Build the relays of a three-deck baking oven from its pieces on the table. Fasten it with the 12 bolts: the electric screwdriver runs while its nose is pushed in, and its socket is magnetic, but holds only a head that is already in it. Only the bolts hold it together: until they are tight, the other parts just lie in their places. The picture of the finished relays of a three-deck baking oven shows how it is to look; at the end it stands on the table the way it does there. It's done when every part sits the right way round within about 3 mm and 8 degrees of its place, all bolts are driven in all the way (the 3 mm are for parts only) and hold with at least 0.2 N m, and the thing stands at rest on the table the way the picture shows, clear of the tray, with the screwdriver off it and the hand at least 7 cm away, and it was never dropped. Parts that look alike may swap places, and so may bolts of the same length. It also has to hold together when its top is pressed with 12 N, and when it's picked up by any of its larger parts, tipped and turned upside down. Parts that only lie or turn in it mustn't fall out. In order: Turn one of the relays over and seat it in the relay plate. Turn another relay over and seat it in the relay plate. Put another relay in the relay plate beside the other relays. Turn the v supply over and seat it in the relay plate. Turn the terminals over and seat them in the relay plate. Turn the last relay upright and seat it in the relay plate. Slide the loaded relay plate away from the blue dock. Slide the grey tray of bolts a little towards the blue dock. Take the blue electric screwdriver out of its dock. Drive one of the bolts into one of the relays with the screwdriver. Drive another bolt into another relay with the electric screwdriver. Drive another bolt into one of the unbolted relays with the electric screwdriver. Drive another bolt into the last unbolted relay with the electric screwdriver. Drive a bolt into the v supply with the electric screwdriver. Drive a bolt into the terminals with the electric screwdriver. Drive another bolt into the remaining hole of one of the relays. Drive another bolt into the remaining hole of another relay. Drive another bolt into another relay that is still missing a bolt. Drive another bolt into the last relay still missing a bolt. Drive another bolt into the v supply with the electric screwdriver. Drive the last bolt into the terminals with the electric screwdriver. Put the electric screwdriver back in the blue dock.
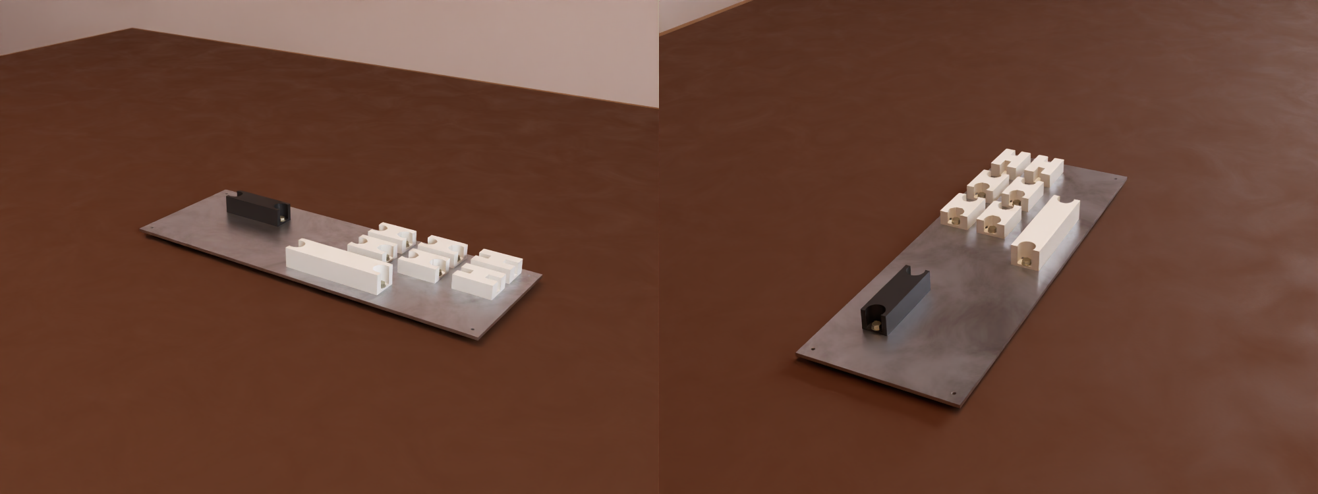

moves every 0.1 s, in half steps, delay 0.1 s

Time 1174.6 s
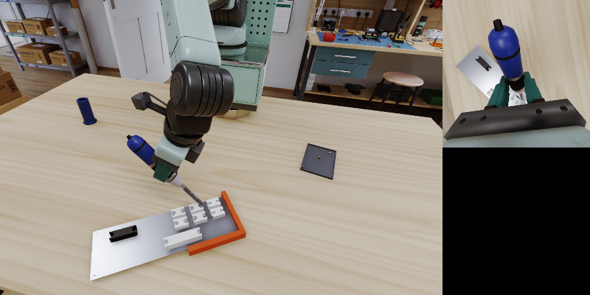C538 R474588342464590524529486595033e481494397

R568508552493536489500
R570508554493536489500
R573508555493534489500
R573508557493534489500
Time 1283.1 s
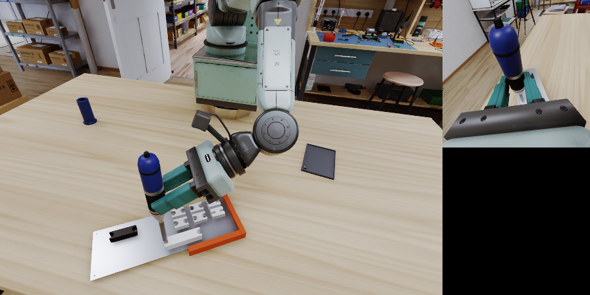C538 R474581316414545475472500596033e524501392

R501508502
R501508502
R500506500
R502506499
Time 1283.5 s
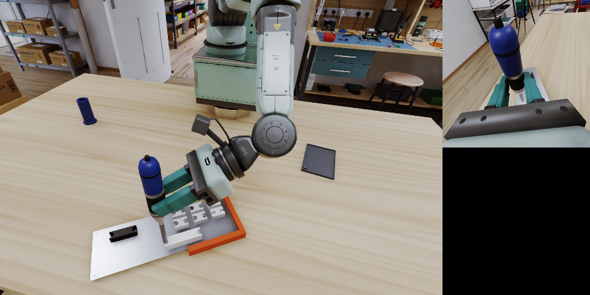C538 R474583316414545475472500596033e524503392

R502504499
R502504499
R500502500
R500504500
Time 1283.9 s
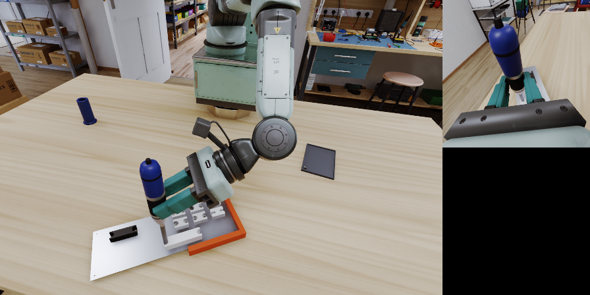C538 R474585316414545475472500596033e524504391

R500504500
R500506500
R500506500
R500502500
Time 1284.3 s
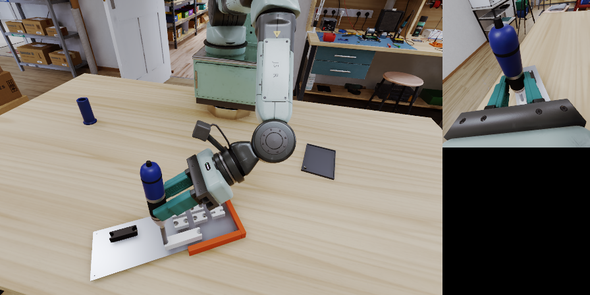C538 R474586316414545475472500596033e524505391

hold
R502500499
hold
hold
hold
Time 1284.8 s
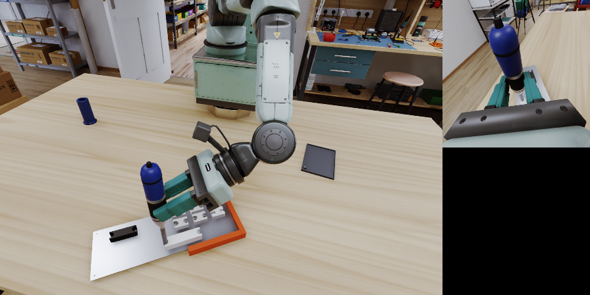C538 R474586316414545475472500596033e524505391

R500500500
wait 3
R500502500
R500504500
R500506500
R500508500
R500508500
R500508500
